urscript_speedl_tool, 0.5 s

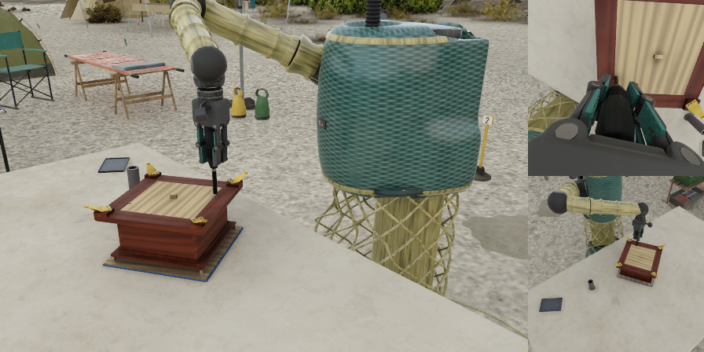R -135 414 1180, 0 100 -1, -87 0 50, 29. Base. Camera 661, 0 37 93, 100 1 0

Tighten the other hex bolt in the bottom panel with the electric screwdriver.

speedl(in_tool([0.001, -0.001, 0.002, 0.00, 0.00, 0.00]), a=5)
rq_move(255)
set_base([0.000, 0.000, 0.000])
